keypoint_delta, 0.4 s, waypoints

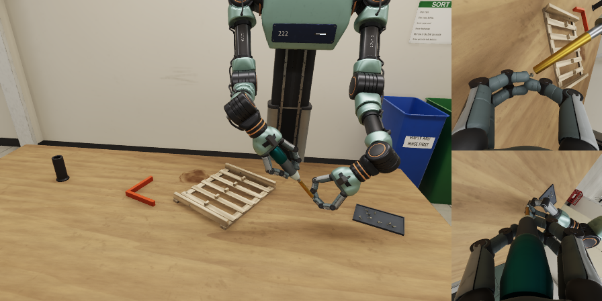R 194 413 746, 64 76 -9, 72 -55 43, 21, tips 0 -20 145, 12 19 146, -12 17 146. L 283 526 747, -70 70 9, -45 -54 71, 0, tips 0 5 128, 12 -5 129, -12 -5 129. Base. Camera 605, 0 43 90, 100 -1 0

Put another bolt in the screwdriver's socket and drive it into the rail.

R500499500510493507489509494t500522491i500482493m500486495 L505501506484485485489491480t500499499i500501499m500502499 B500500500
